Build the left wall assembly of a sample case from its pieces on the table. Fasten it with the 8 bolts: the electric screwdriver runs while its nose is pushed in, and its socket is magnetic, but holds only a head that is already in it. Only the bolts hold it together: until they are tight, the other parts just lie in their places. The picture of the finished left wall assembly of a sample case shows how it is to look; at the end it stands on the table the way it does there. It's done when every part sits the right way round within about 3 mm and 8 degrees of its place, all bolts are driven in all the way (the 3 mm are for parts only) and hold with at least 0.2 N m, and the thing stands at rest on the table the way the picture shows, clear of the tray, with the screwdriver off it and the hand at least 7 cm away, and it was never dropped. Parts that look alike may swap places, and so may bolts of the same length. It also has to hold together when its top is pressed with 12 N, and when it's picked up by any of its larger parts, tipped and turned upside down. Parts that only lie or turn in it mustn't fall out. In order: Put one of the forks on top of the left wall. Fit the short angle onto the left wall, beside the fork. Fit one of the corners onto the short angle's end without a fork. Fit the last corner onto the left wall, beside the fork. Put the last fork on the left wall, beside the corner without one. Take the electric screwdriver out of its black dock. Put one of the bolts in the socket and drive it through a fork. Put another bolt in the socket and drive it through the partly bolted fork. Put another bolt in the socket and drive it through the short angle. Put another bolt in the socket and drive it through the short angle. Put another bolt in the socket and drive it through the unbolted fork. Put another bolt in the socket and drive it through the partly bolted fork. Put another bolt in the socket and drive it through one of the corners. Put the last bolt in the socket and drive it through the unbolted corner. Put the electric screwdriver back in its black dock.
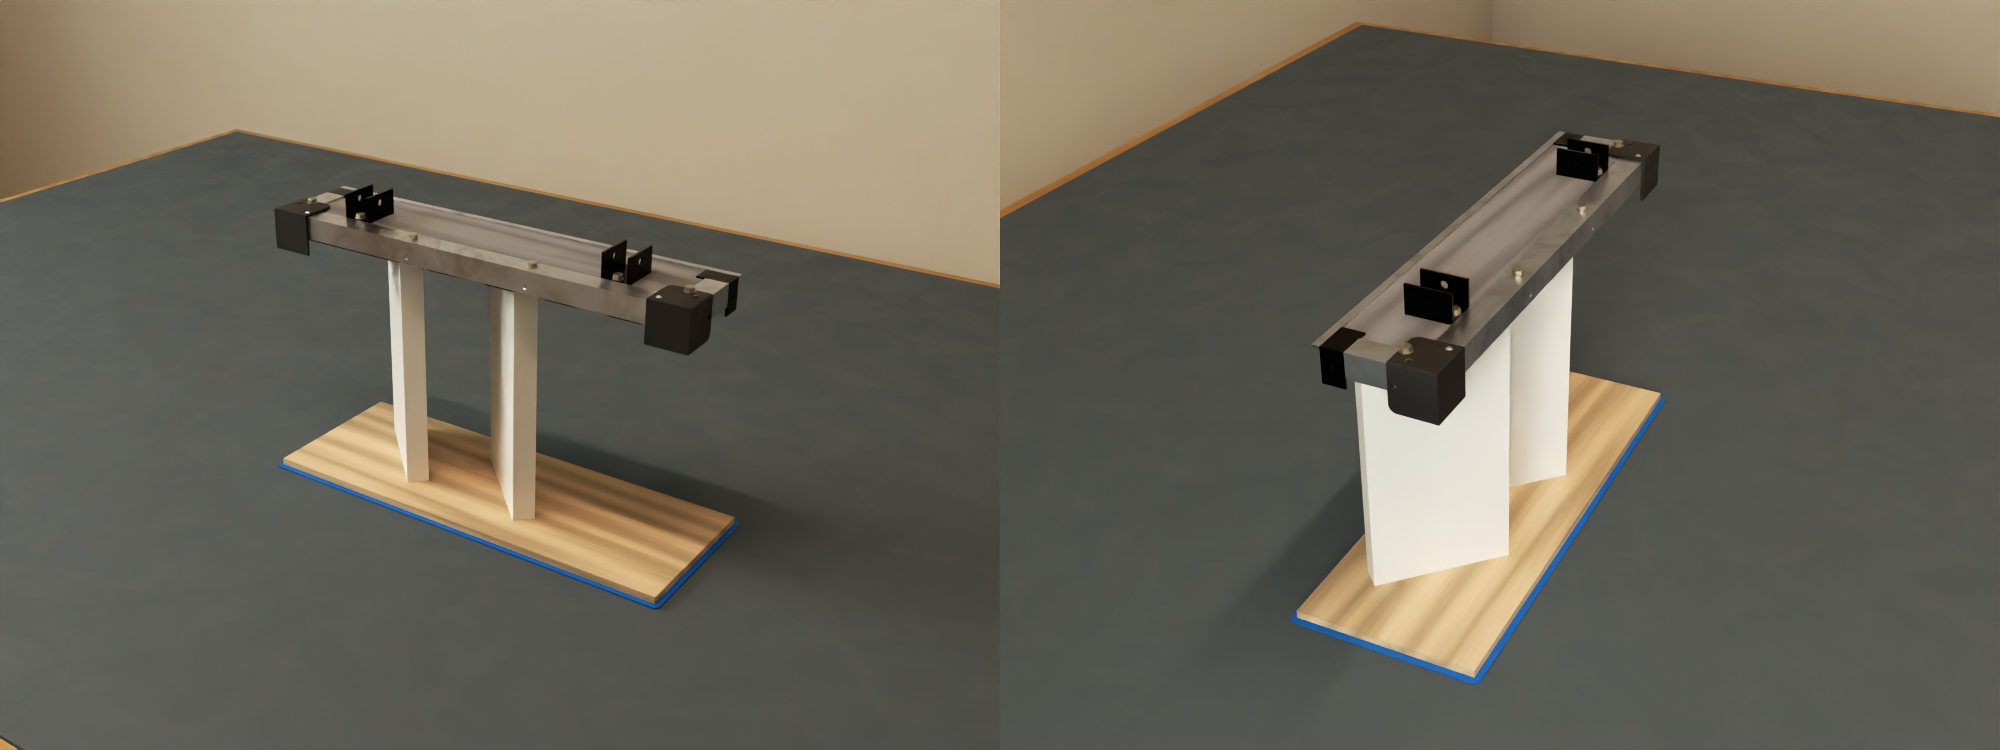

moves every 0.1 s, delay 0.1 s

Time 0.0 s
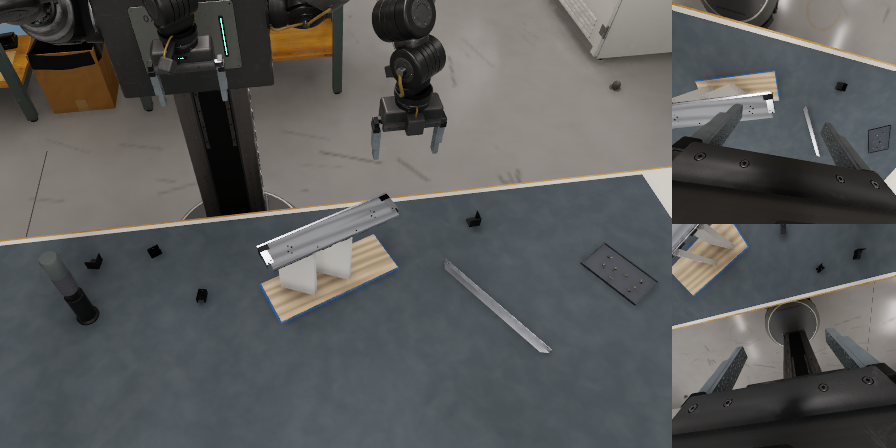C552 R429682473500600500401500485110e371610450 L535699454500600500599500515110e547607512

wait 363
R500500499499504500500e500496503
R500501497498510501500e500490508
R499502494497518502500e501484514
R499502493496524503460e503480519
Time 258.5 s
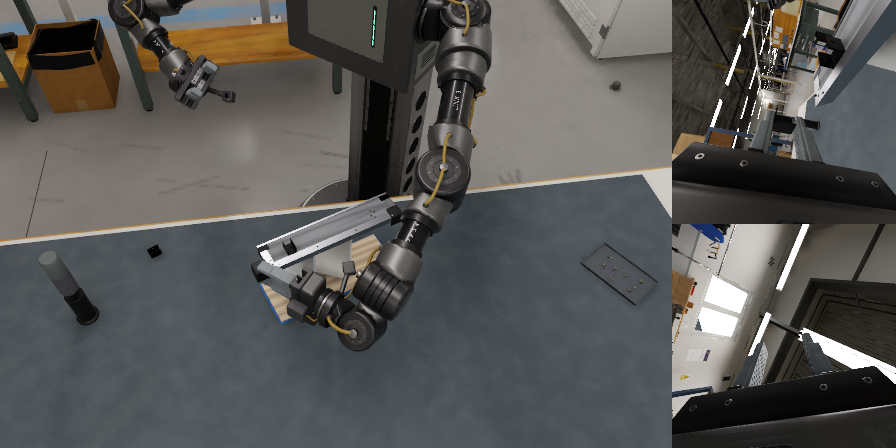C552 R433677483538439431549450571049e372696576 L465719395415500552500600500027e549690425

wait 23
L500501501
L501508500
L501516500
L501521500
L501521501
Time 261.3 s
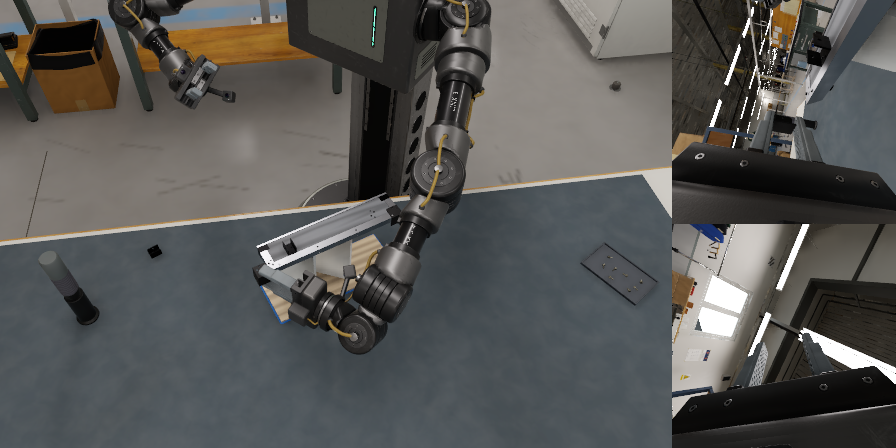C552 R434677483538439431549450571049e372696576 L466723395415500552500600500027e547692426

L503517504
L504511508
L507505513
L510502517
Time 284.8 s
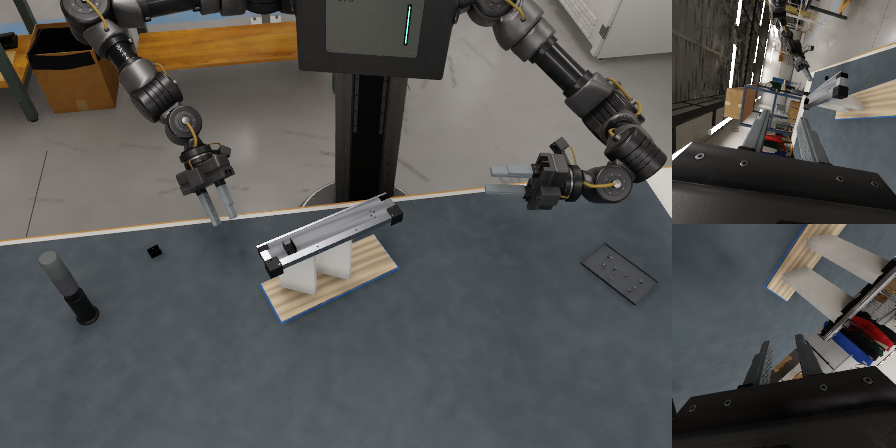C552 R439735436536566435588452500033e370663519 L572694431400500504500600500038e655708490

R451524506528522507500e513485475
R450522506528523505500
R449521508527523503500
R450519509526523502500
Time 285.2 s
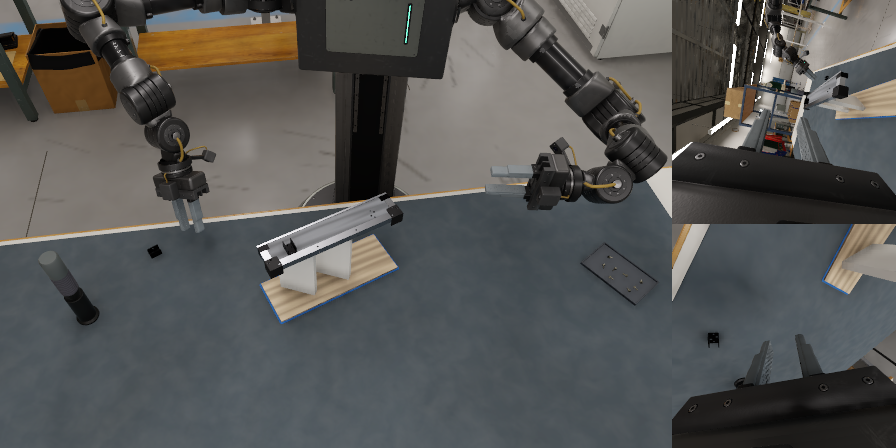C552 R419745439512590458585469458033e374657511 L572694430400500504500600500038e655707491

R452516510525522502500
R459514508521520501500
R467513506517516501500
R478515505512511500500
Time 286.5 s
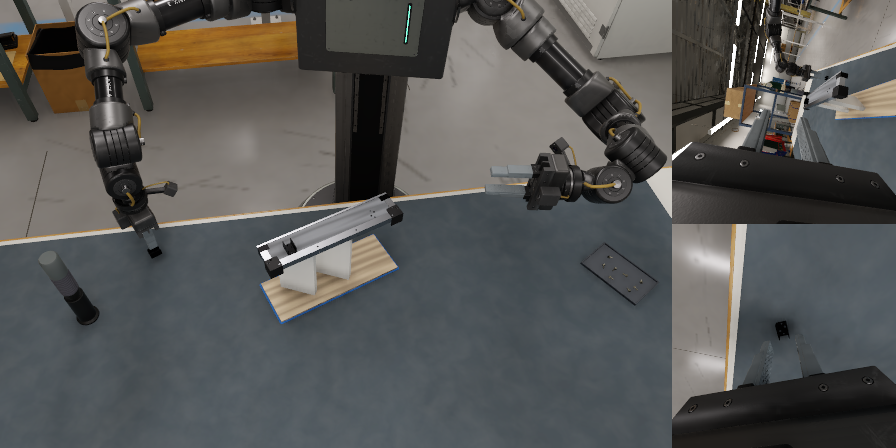C552 R392761443501600500559499419033e384661496 L572694430400500504500600500038e655707491

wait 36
R500506501
R500513502500499500500
R500520502
R500523501
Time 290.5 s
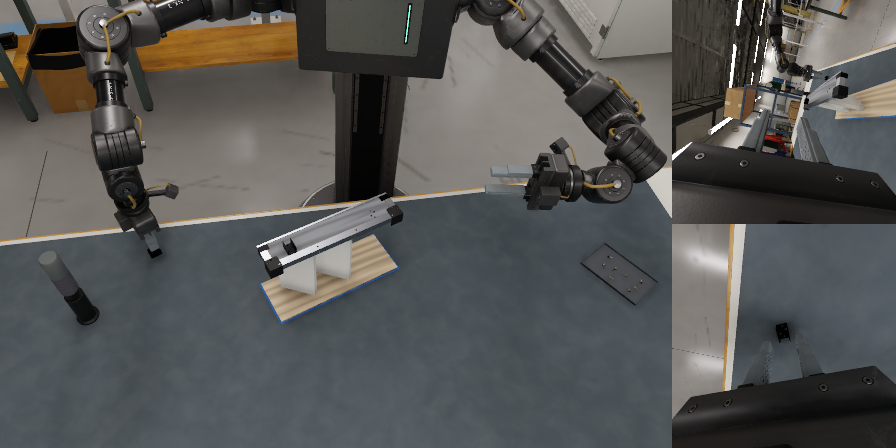C552 R392765444501600500560499420033e384663496 L572694431400500504500600500038e655707491

R500521500
R500515500
R500509500
hold
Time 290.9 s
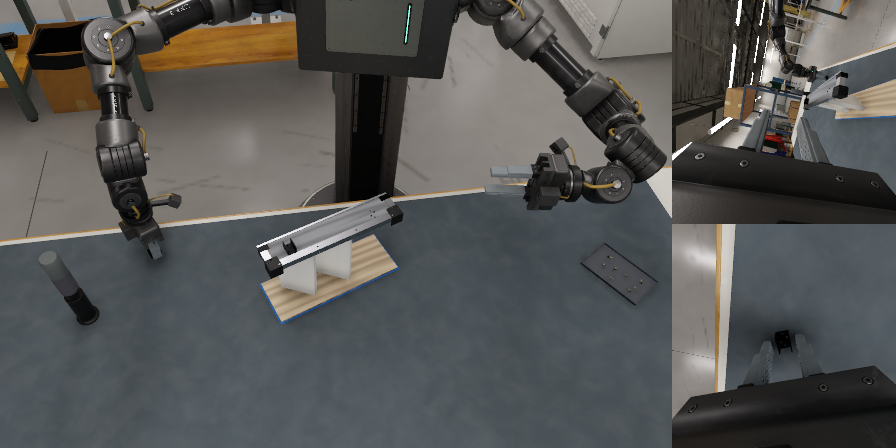C552 R392772444501600500560499420033e385668495 L572694430400500504500600500038e655707491

hold
R500499500500500501497
hold
hold
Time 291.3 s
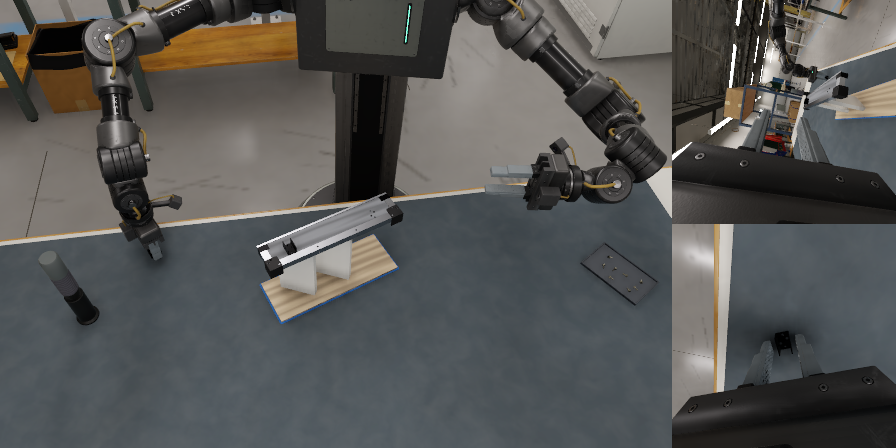C552 R392773444500600500560500420033e385669495 L572694430400500504500600500038e655707491

R500500501500500500497
hold
R500500500500500500497
hold
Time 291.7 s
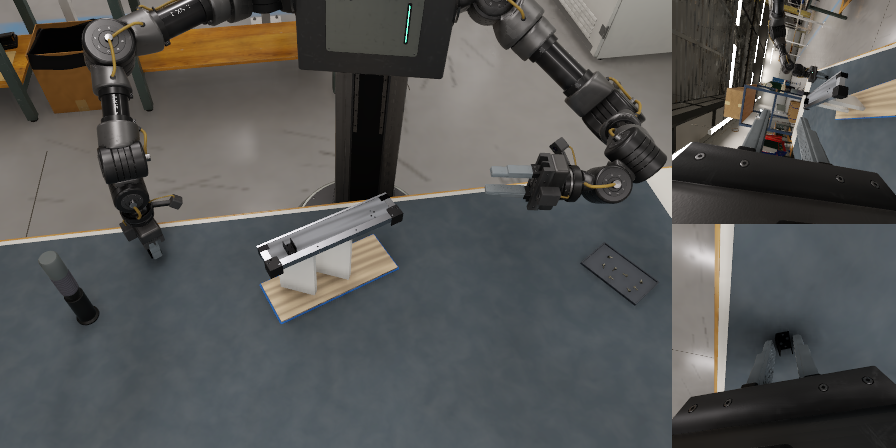C552 R392773444500600500560500420023e385668495 L572694430400500504500600500038e655707491

R500500500500500500497
hold
R500500500500500500497
hold
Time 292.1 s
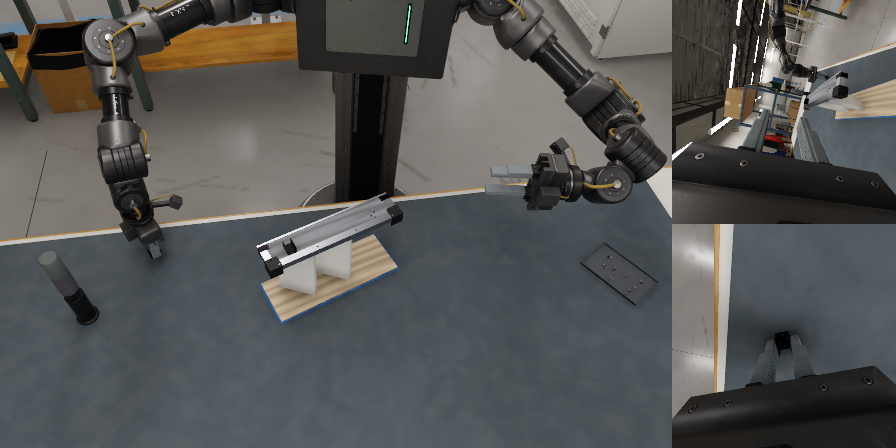C552 R392773444500600500560500420018e385668495 L572694430400500504500600500038e655707491

R500500500500500500497
hold
hold
R500500500500500500497
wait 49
R500497500
R500488501
R503481500500499499500
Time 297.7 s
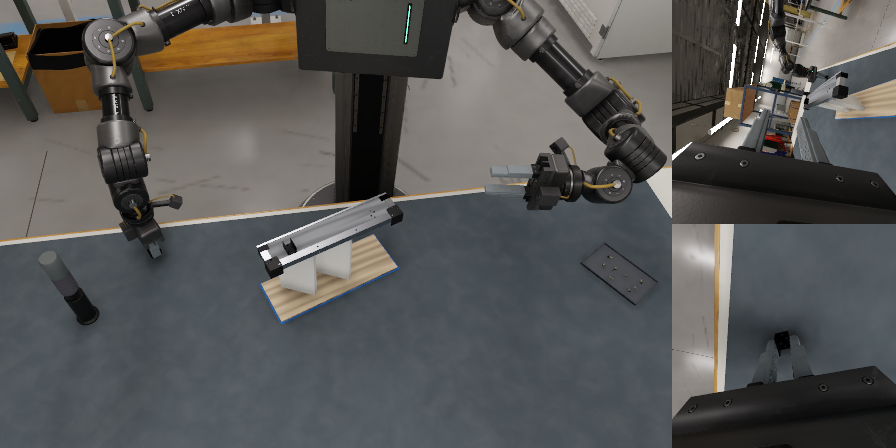C552 R392772444500600500560500420018e385668495 L572694430400500504500600500038e655707491

R509478500500498499500
R516479499500496499500
R526480497500493498500
R535480496499490498500
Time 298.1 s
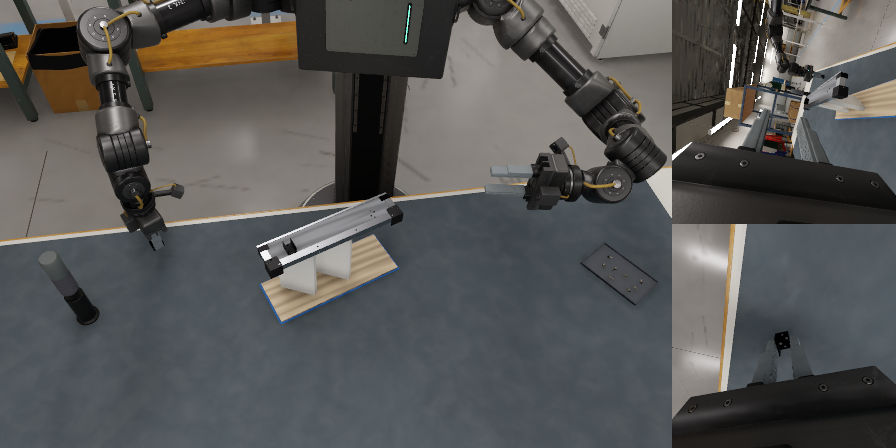C552 R397763444501600499563499423018e384664496 L572694431400500504500600500038e655707491

R543478495499487497500e508484492
R546476496499486497500
R548475496499486496500
R549474496499486496500
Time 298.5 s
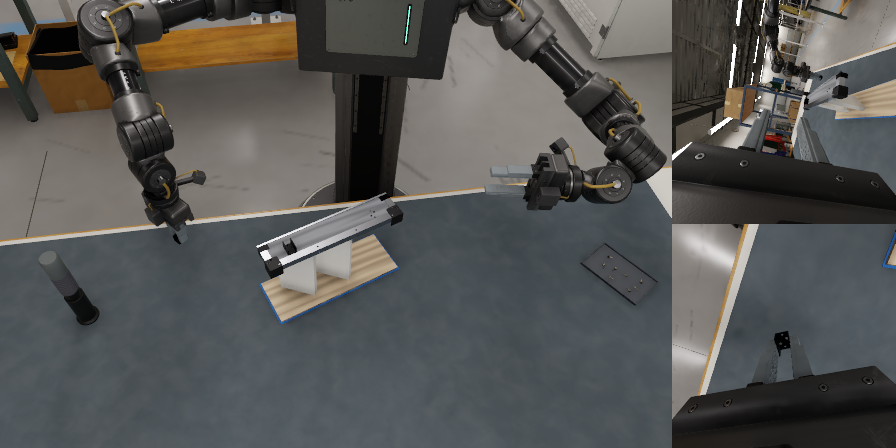C552 R414754442505600498576495435018e387658493 L572694430400500504500600500038e655708491

R548475496499486497500
R547474495499486497500
R548474496499485497500
R547474496499484498500e521481484
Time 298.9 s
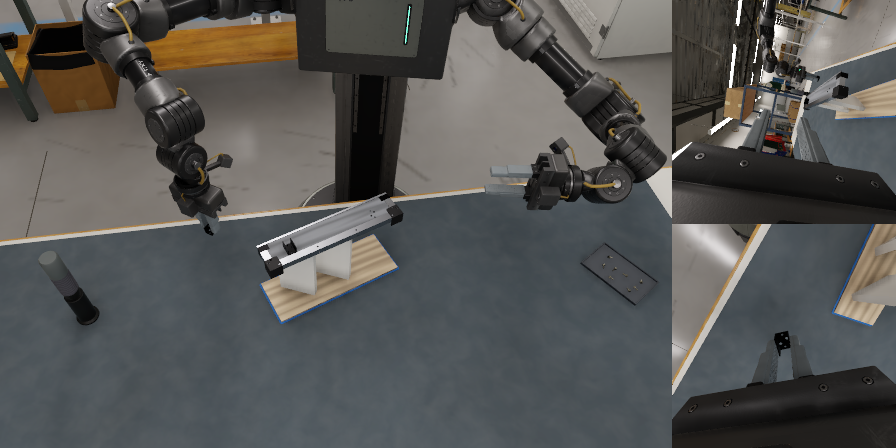C552 R434744440510599498587490452018e393652488 L572694430400500504500600500038e655708491

R547476497498484498500
R548476496498484498500
R549477497498484498500
R549477498497483499500
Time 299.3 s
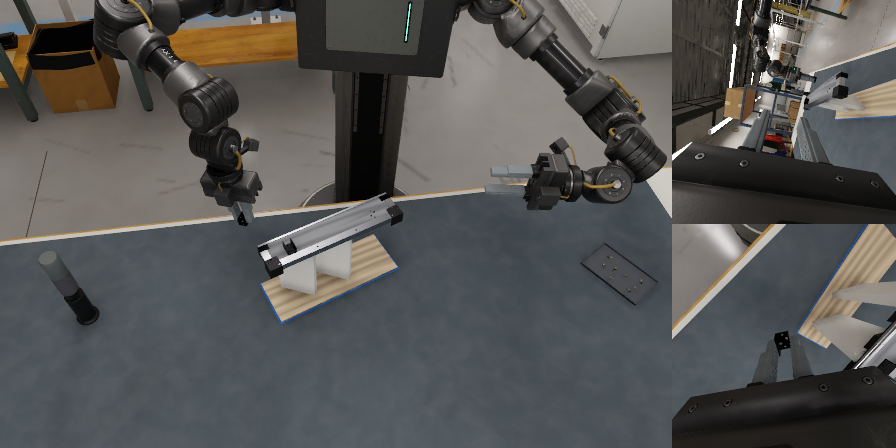C552 R453733439513599498595487473018e402645482 L572694431400500504500600500038e655707491

R549477498497482500500e532481486
R549477498498483500500
R548480497498483501500
R550483497498483501500
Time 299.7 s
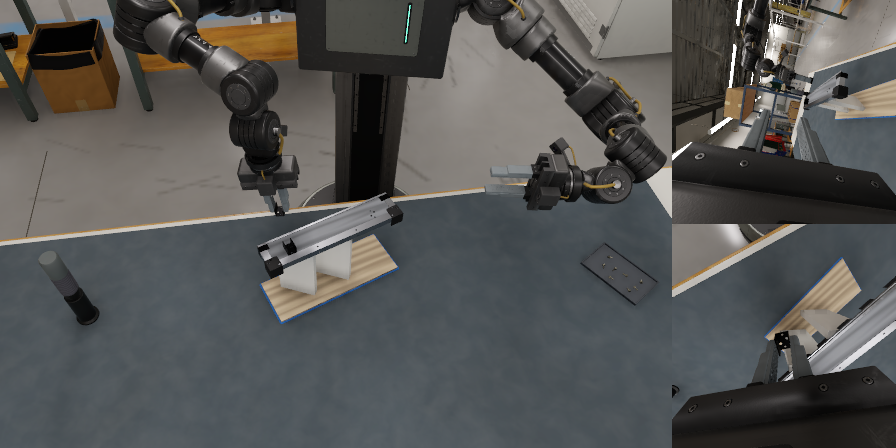C552 R474724438513599498599487498018e415638475 L572694431400500504500600500038e655707491

R550487498499483502500
R551489500500484503500
R552491500500484504500e557487490
R551492501499484505500
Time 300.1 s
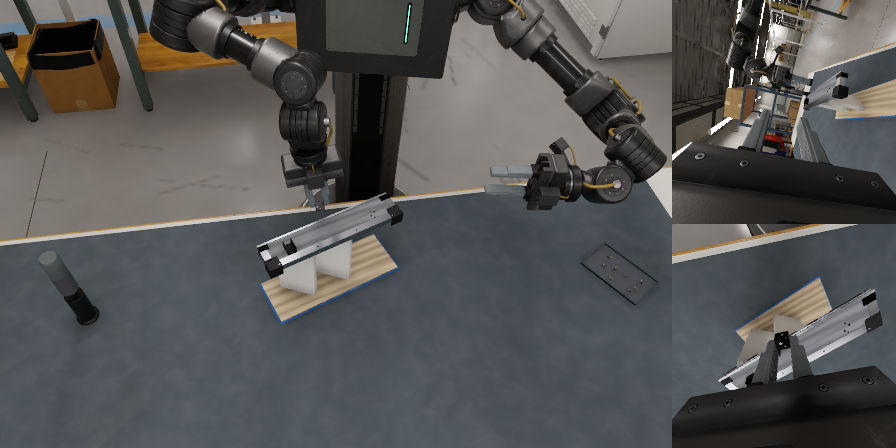C552 R494719438510600499597490522018e434633470 L572694430400500504500600500038e655707491

R548493501499485505500
R543494501500487504500
R535497500500489504500
R527500500500492503500
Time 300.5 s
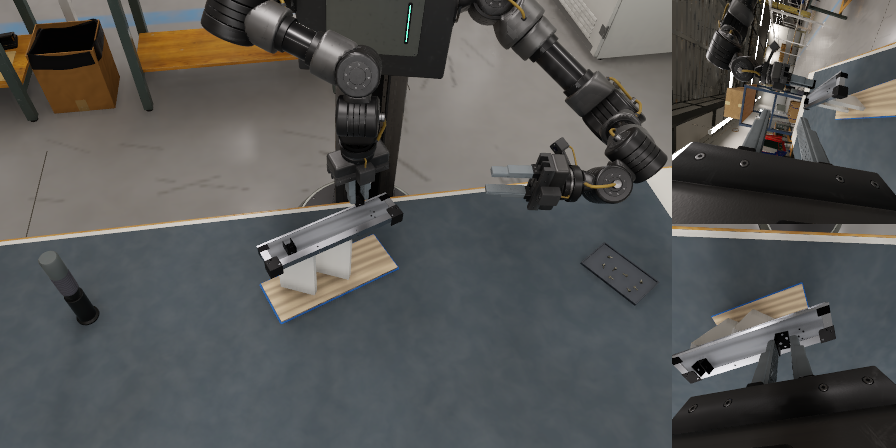C552 R514716438503600500591497541018e457629468 L572694431400500504500600500038e655707491

R518505500500494502500
R511511499
R504516499
R500515499
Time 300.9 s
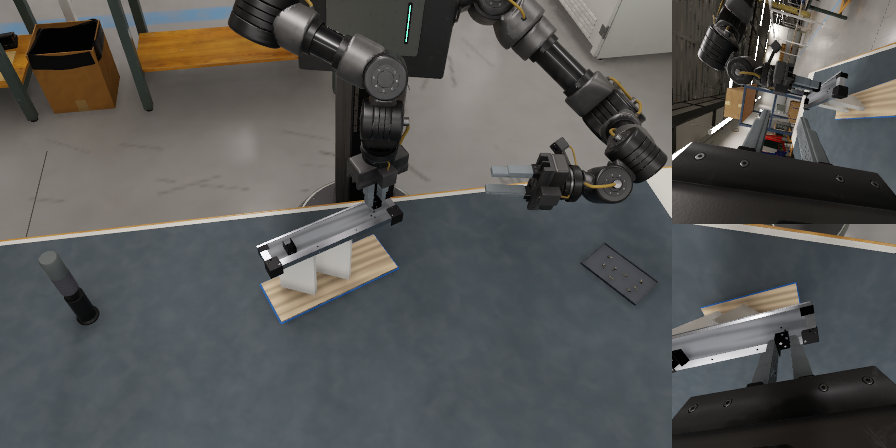C552 R521719438500600501588499547018e469630468 L572694431400500504500600500038e655707491

R499509499
hold
R500499500499499500500
R500499501
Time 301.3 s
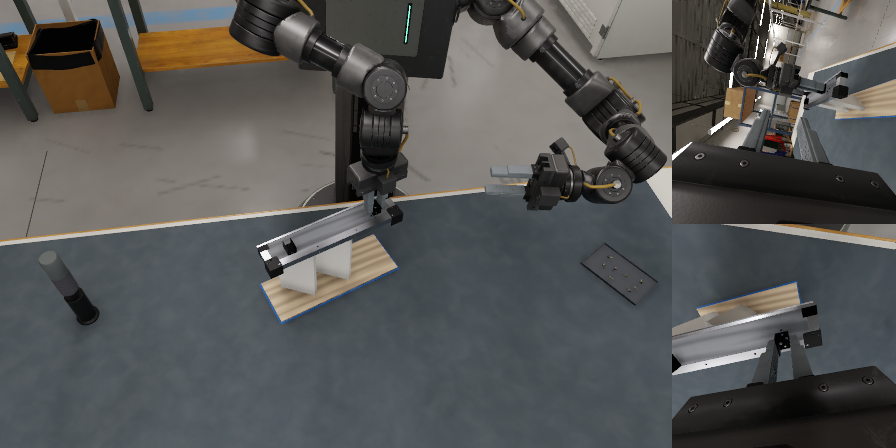C552 R520723437500600500588499547018e469633467 L572694430400500504500600500038e655707491

R500500500500500500500
R500500500
hold
hold
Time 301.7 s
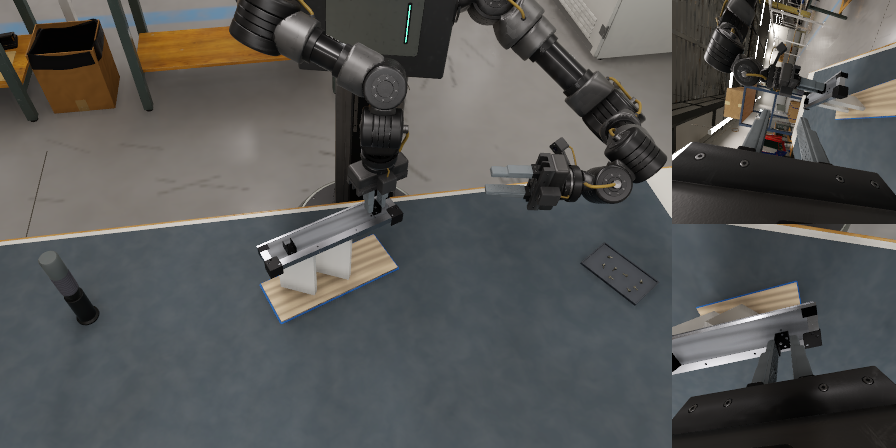C552 R521723437500600500588500548018e469633467 L572694430400500504500600500038e655707491

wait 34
R499500500
R498503501500499500500
R497506501
R498507500
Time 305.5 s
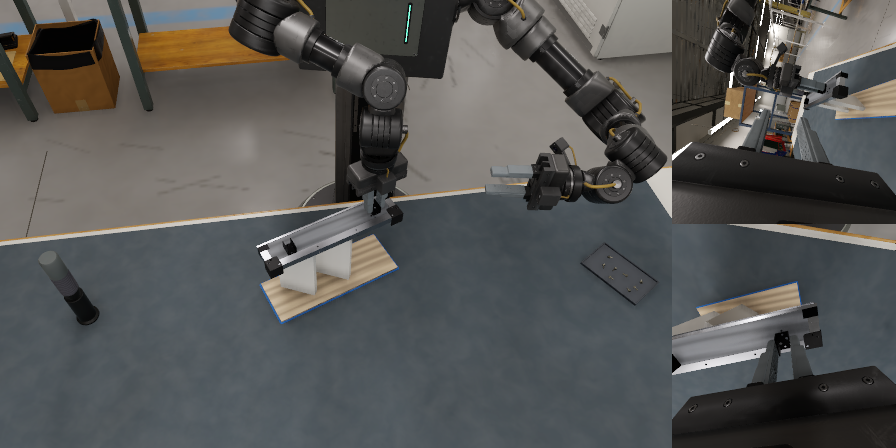C552 R520723438500600500588500548018e469633467 L572694430400500504500600500038e655707491

R499507500
R500507501
R500506501
R500504500
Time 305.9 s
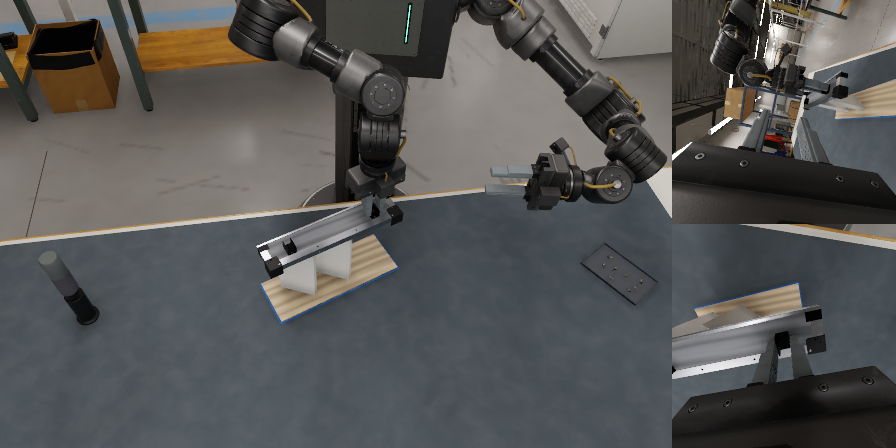C552 R520726438500600500588500548018e468635466 L572694430400500504500600500038e655707491

hold
R500502499
hold
hold
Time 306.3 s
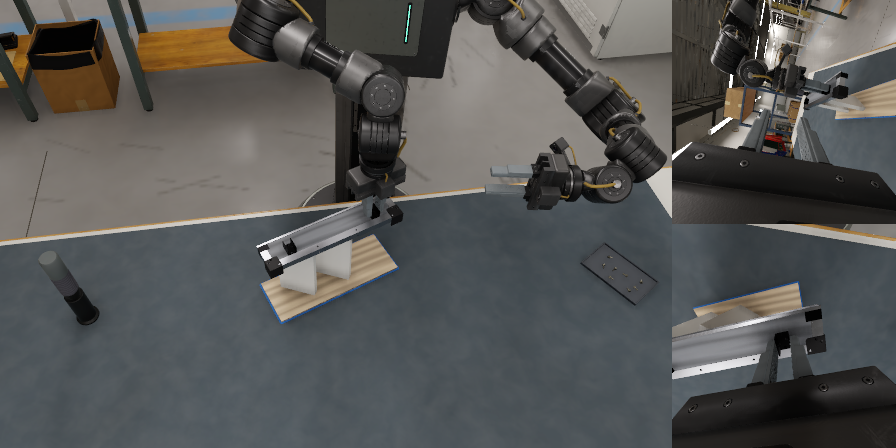C552 R520726438500600500588500548018e469636466 L572694431400500504500600500038e655707491

R501501500
R501502501
R500502502
R499502502
R498501502
R497502501
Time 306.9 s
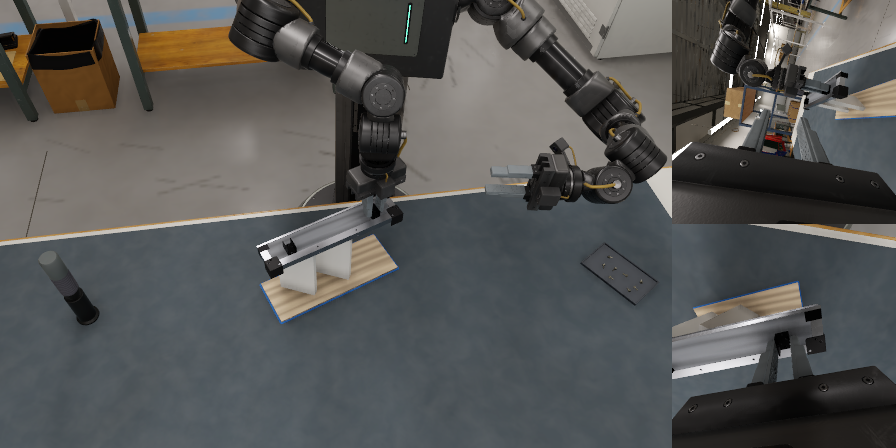C552 R520726438500600500588500548018e469636466 L572694430400500504500600500038e655707491

R498502500
hold
R500501500
hold
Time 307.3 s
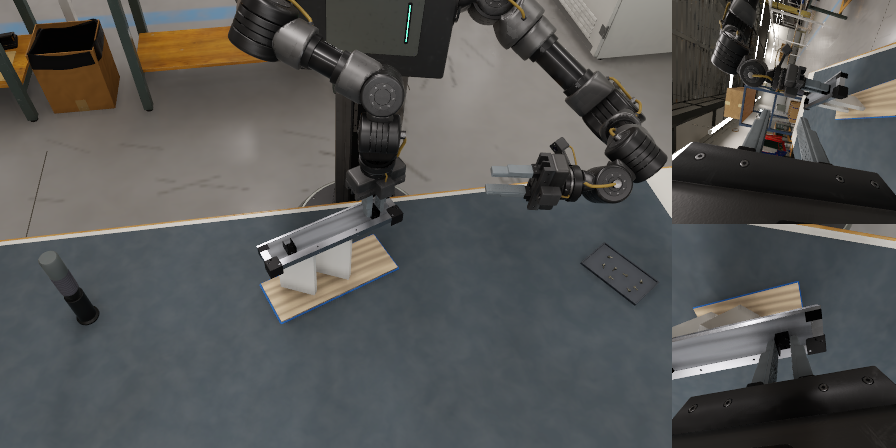C552 R520726438501600500588499548018e468636466 L572694431400500504500600500038e655707491

hold
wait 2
Re495517494
hold
hold
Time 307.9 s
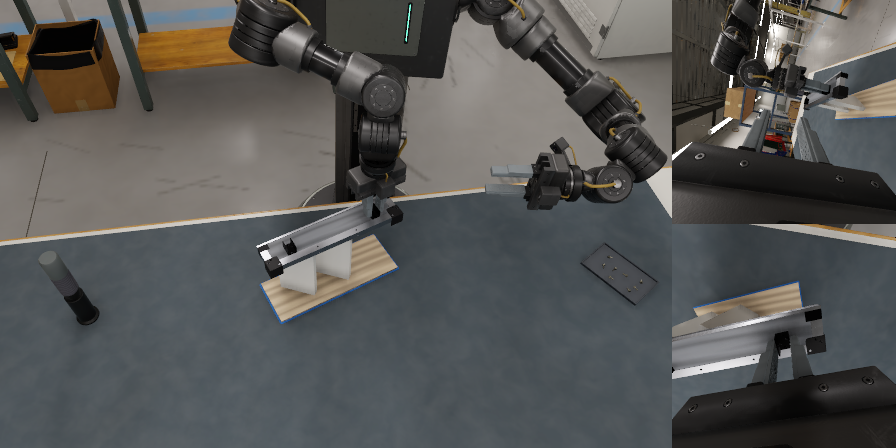C552 R520726438500600500588500548018e468638466 L572694431400500504500600500038e655707491

hold
hold
hold
hold
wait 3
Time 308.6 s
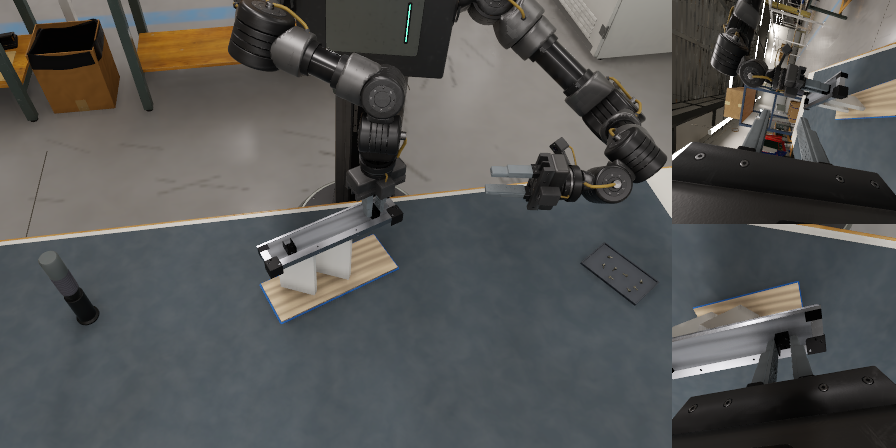C552 R520726438500600500588500548018e467640465 L572694431400500504500600500038e655707491

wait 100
R499501501500500500514
hold
hold
hold
R500499500
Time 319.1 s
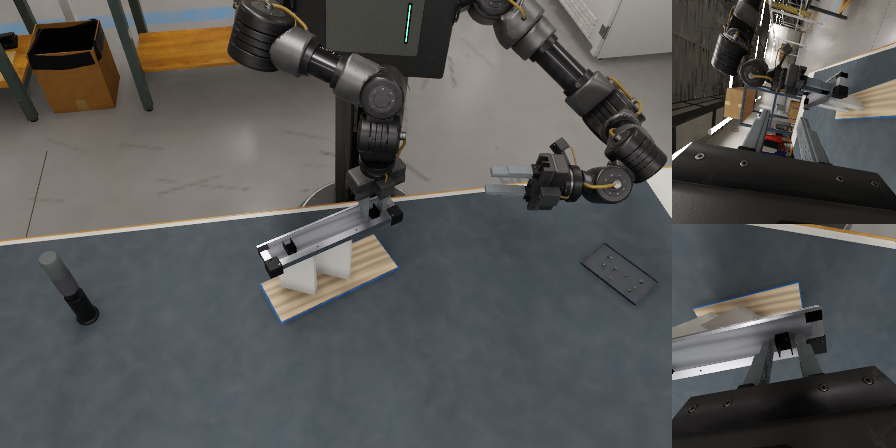C552 R520727438500600500587500548032e467640465 L572694430400500504500600500038e655707491

R500492500e502490503
R499484500e502481506
R496481500500503499500
R491483500500507498500
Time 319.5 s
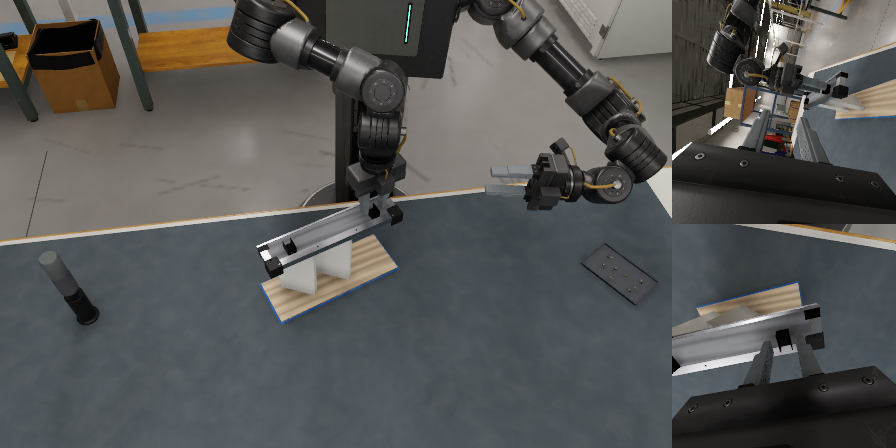C552 R520723438500600500588500548032e467636466 L572694430400500504500600500038e655707491

R483489498500513496500
R475495496501518495538
R466499495501524493500
R461500493501529492500
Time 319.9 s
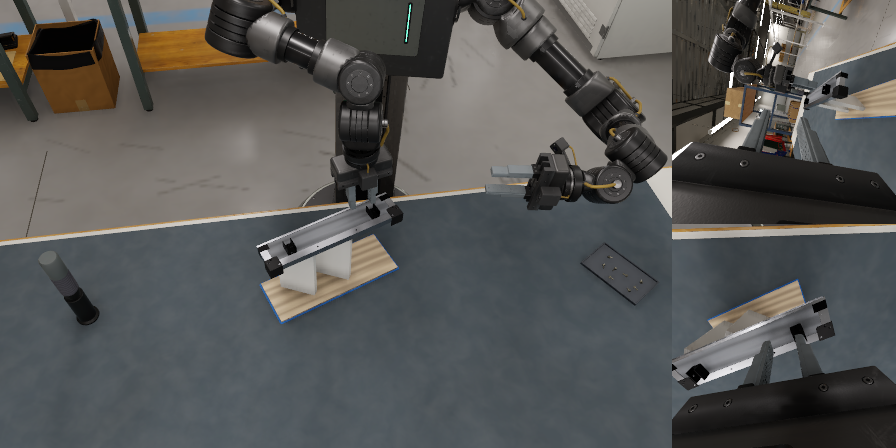C552 R512719437506600500595494530032e458634466 L572694430400500504500600500038e655707491

R456500493501533491500
R455500493501534491500
R453499492501535491500e439511514
R453498492501535491500
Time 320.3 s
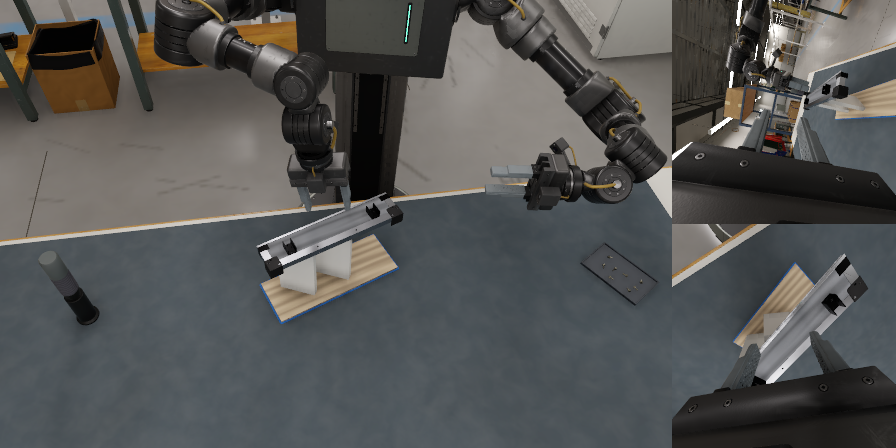C552 R494719433518598495597482483070e433639468 L572694430400500504500600500038e655707491

R454497493500535491500
R453497494501535491500
R453498494501534491500
R454499494501534492500
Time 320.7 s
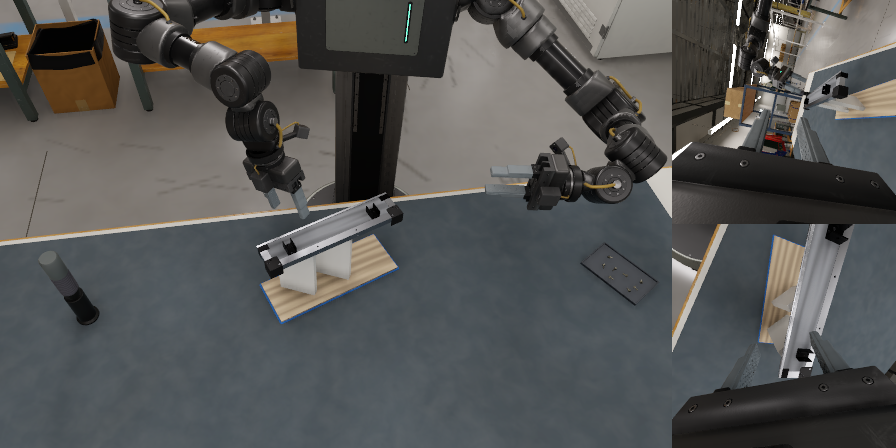C552 R475717430526595485574471439070e411644476 L572694430400500504500600500038e655707491

R454500494501535492500
R454499493501536492500e467507526
R453499493501535493500
R452498493501535493500
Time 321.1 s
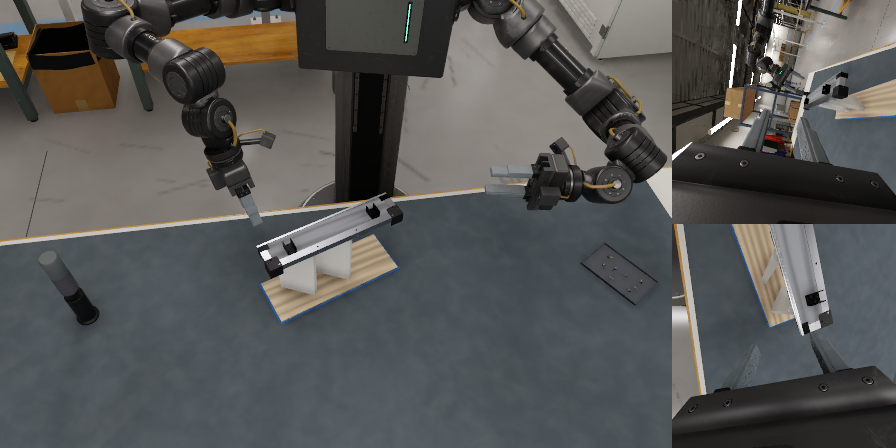C552 R456717427527593473532466412070e395649486 L572694430400500504500600500038e655707491

R452499494502535493500
R452499493502536492500
R453499492501535493500
R452498493501535493500
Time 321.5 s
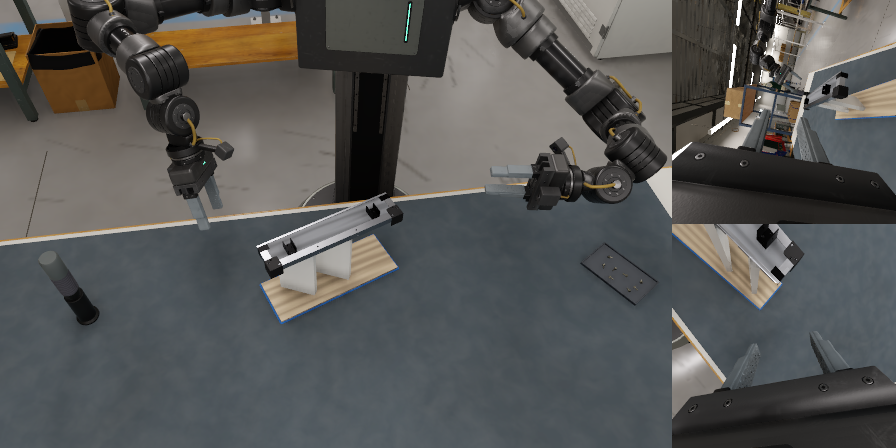C552 R436717424521591464481468407070e385652496 L572694430400500504500600500038e655706491

R452497493500535492500e487502518
R451497492500535492500
R451497492499535492500
R450496491499535492500
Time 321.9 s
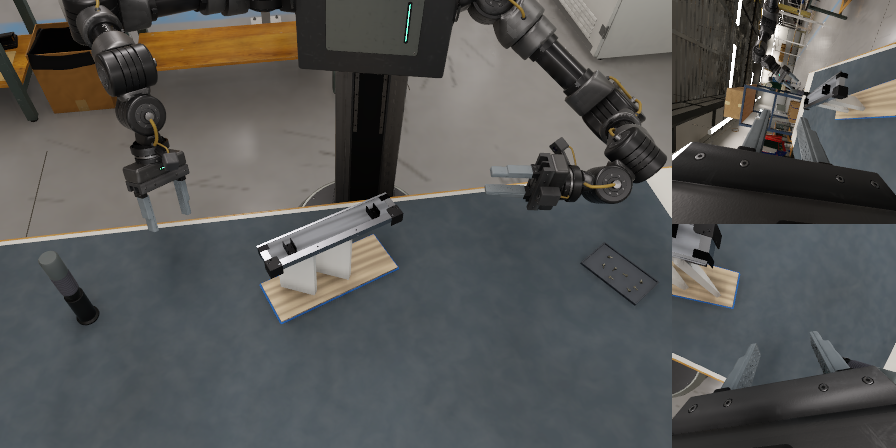C552 R416716421511589457436473428070e379653503 L572694431400500504500600500038e655707491

R450496491499535491500
R450495490498535491500
R449494490497534491500
R448493490497534492500e499498503
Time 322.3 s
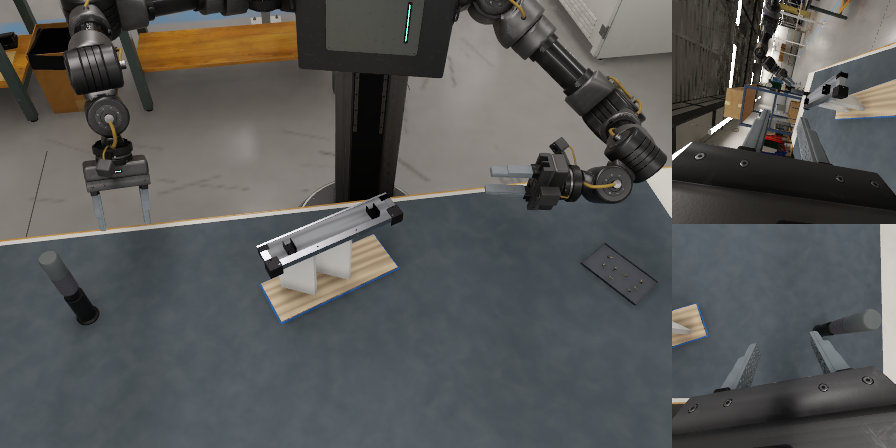C552 R395714417499588452406483469070e377655507 L572694430400500504500600500038e655707491

R449493490497533492500
R453493491496532492500
R461495492497527493500
R467498492498522495500
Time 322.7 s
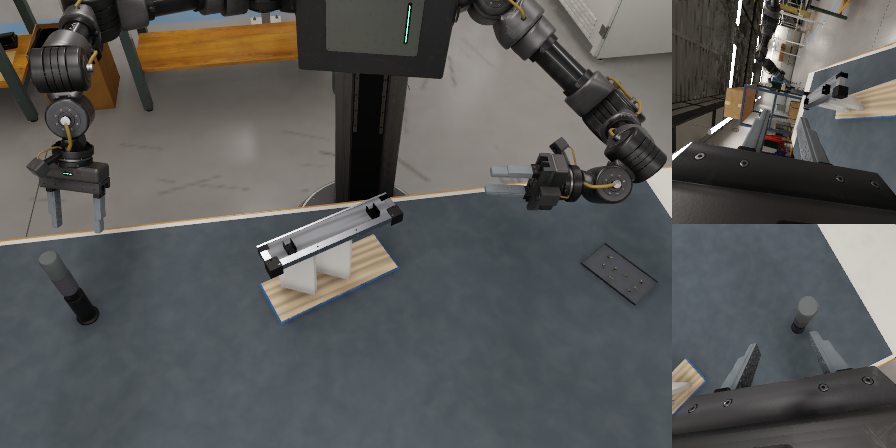C552 R375711413488587452401495516070e377655507 L572694430400500504500600500038e655707491

R476503492498516497500
R484508491499510498500
R491513491499505499500
R494516491
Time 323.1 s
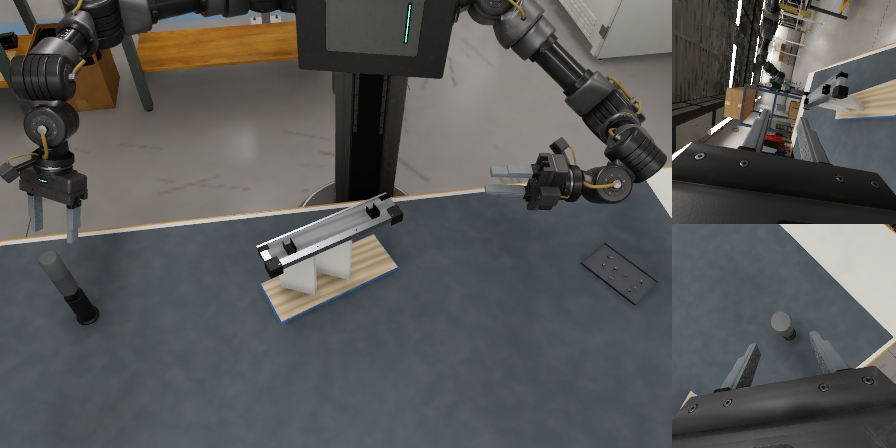C552 R366713410483587453406500535070e379656503 L572694430400500504500600500038e655707491

R497513495
hold
R500500500
hold
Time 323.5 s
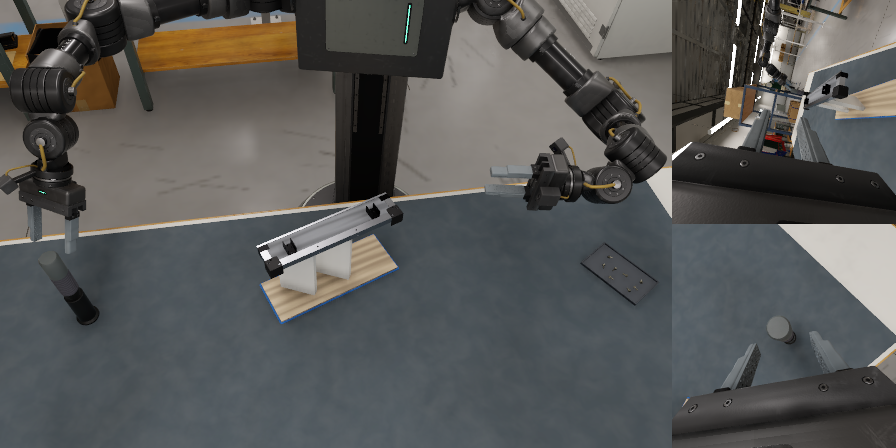C552 R365717408482586453407500536070e380658501 L572694430400500504500600500038e655707491

hold
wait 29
R500500500
R500507498
R501516495
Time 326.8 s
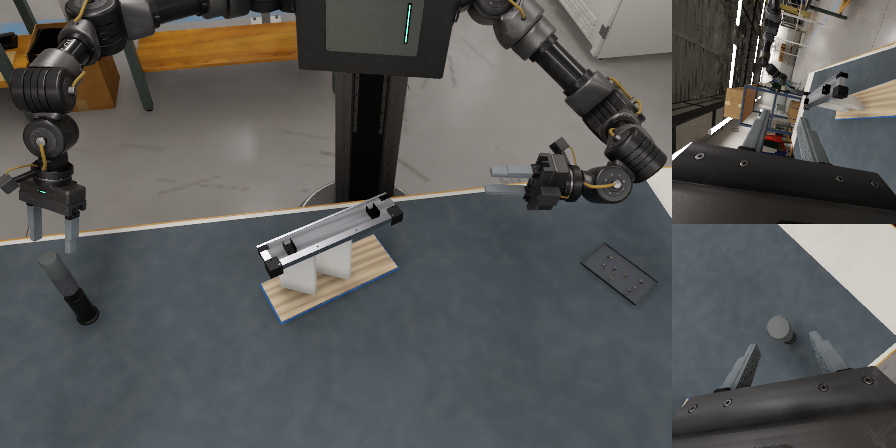C552 R365717408482586453407500536070e380658501 L572694430400500504500600500038e655707491

R500526491
R497531488
R496531487e511512485
R496529487
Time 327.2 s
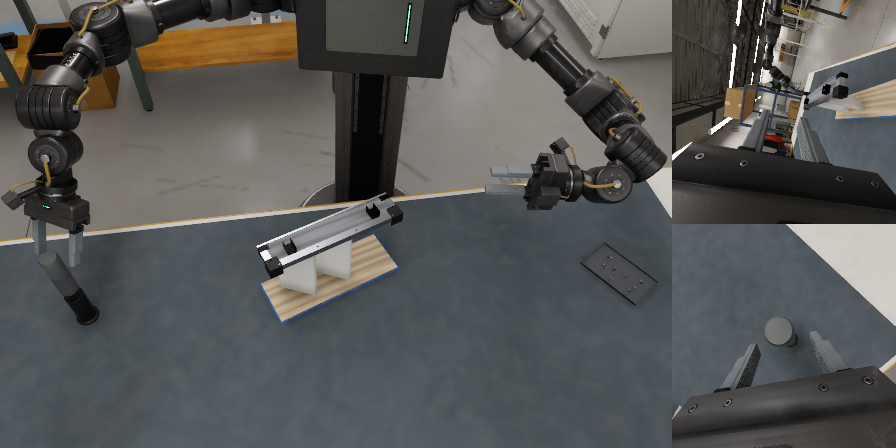C552 R365727405482586453407500536070e383663498 L572694430400500504500600500038e655707491

R497522489
R497517492
R498509495
hold
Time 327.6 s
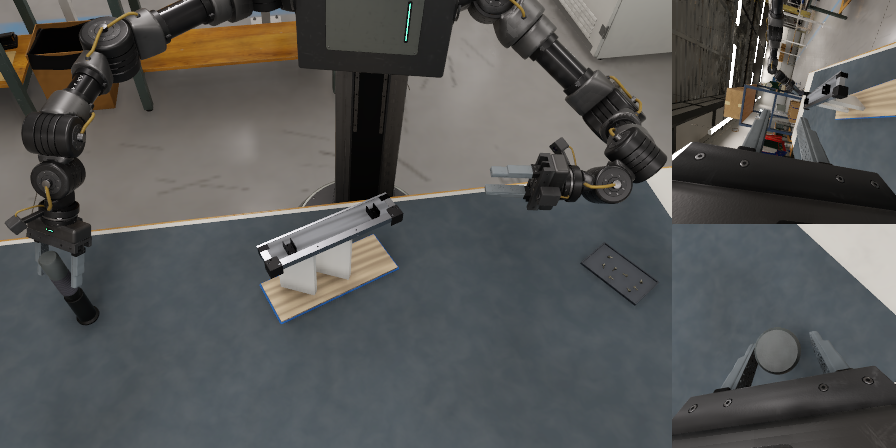C552 R363736400482586453407500536070e387667492 L572694430400500504500600500038e655706491

hold
R500500500500500500460
R500500500500500500460
R500500500500500500460
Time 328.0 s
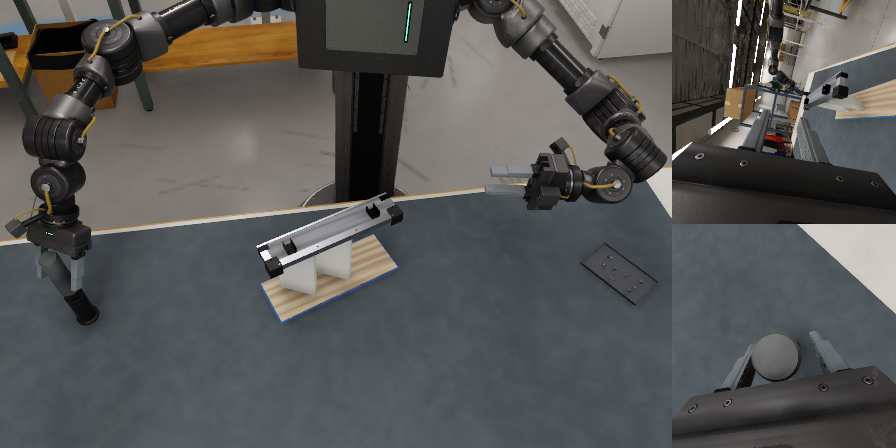C552 R363737399482586453407500536070e388668491 L572694431400500504500600500038e655706491

R500500501500500500460
R500500500500500500460
R501500500500499500490
R501500500500499500490
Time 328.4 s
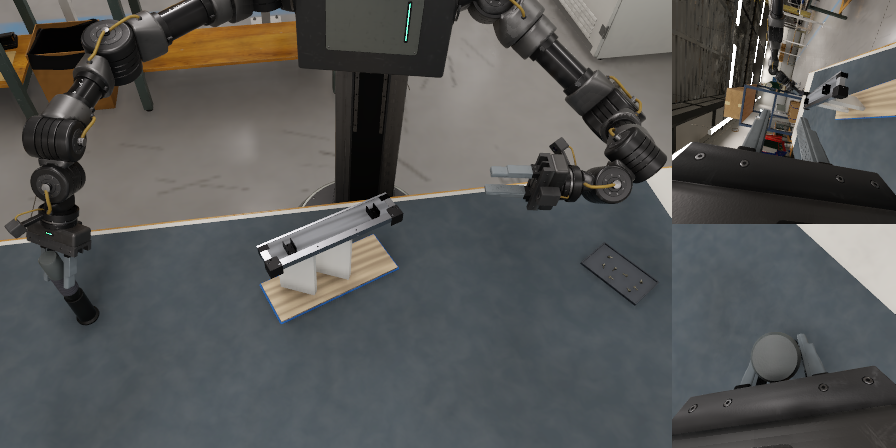C552 R363737399482586453407500536037e388668491 L572694430400500504500600500038e655706491

R501500500500500500490
hold
hold
hold
hold
hold
hold
R501500500500500499500
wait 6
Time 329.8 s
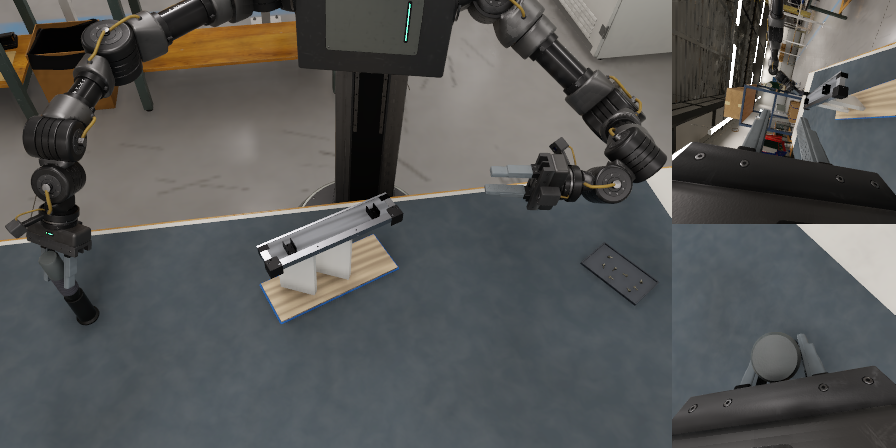C552 R363737399482586453407500536037e388668491 L572694431400500504500600500038e655706491

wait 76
R501495500 L502502500497501499500
R501486501 L505507499492502497500
R501472500 L509512498485502495500
R500459500 L512517499479503494500
R501454500 L515521498473505492497
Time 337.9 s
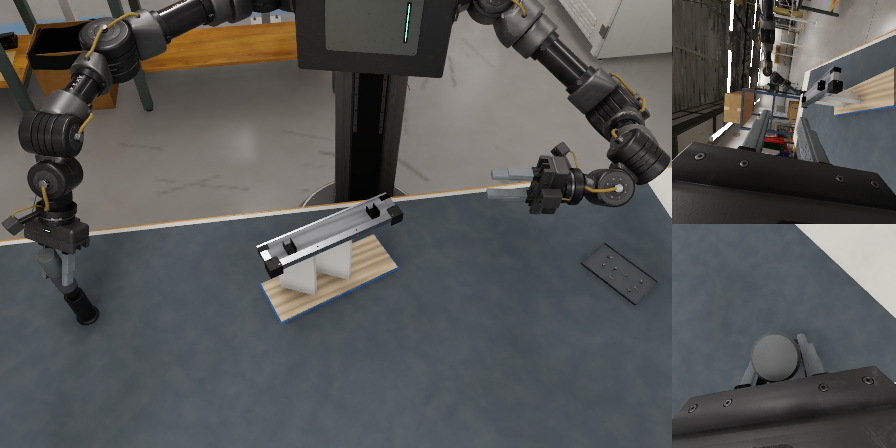C552 R363731399482587453406500535037e388663492 L574698430400505506505599485038e657701489

R501455500 L516524497470506490500
R502462499 L518526496467506489500
R505471499500499500500 L518527496467506489497
R511479500499498499500 L520527496467507489500
